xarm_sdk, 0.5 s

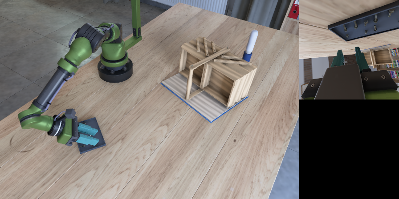R 229 -382 815, 52 58 -62, -74 67 0, 34. Camera 708 -728 1533, -41 59 -69, 82 57 1
arm.set_servo_cartesian([228.6, -382.5, 814.6, 179.9, 51.4, -132.2])
arm.set_gripper_position(308)

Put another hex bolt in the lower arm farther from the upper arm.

arm.set_servo_cartesian([218.2, -388.7, 799.9, 180.2, 52.0, -132.9])
